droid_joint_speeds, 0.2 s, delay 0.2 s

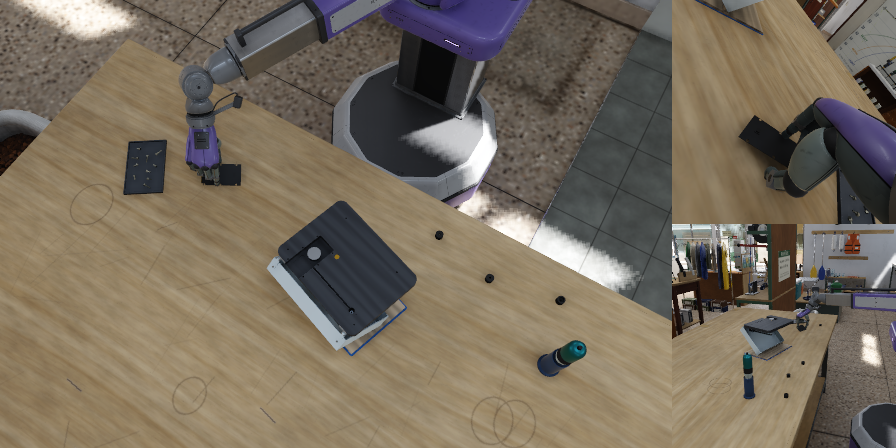R joints 27 84 174 34 -67 -68, 716 -225 18, 0 0 -100, 85 53 0, 26, tips 15 17 122, 15 79 123, 7 37 87, -8 31 78, -18 32 71. Torso joints 545. Base. Camera 1144 405 1300, -33 -22 -92, -52 85 -2

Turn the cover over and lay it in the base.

[-0.02, 0.00, 0.009, -0.01, 0.01, 0.02, 0.85, 0.000, -0.007, 0.001, 0.000, -0.012, 0.000, 0.000, 0.000, 0.000, 0.000, 0.000, 0.000, 0.000, 0.000, 0.000, 0.000, 0.000, 0.000, 0.00]
